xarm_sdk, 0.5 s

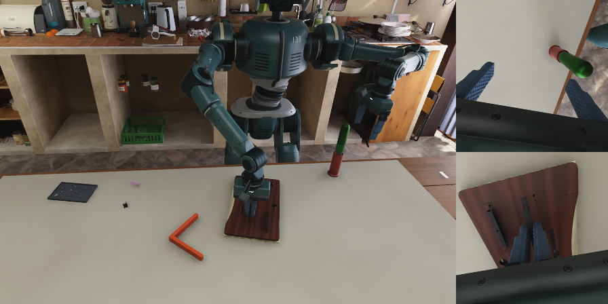R 543 -153 816, 0 1 -100, -24 -97 -1, 7. L 384 266 1031, 1 -13 -99, -100 0 -1, 108. Base. Camera 1274 -316 1543, -83 10 -55, 10 99 2
right.set_servo_cartesian([543.2, -152.9, 816.0, -179.5, 0.0, -13.6])
right.set_gripper_position(53)
left.set_servo_cartesian([383.7, 266.4, 1031.3, -179.5, -7.6, -90.1])
left.set_gripper_position(831)
base.move(0.0, 0.0, 0.0)

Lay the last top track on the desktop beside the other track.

right.set_servo_cartesian([543.7, -153.8, 810.0, -179.5, -0.2, -13.6])
right.set_gripper_position(35)
left.set_servo_cartesian([372.1, 299.3, 1048.4, -179.8, 0.1, -90.4])
base.move(0.1, 0.0, 0.0)
